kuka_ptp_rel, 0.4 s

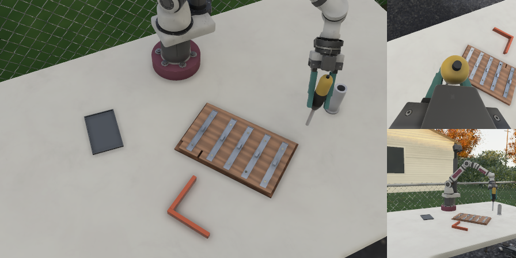R joints -40 36 85 -60 63 78, 470 221 196, 50 -30 -81, -51 -86 0, 33. Camera 942 -368 1071, -51 23 -83, 42 91 0

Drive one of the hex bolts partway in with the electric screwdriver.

PTP_REL {A1 5.33, A2 4.77, A3 -1.76, A4 -3.20, A5 6.88, A6 10.57}
GRIP(0.0)
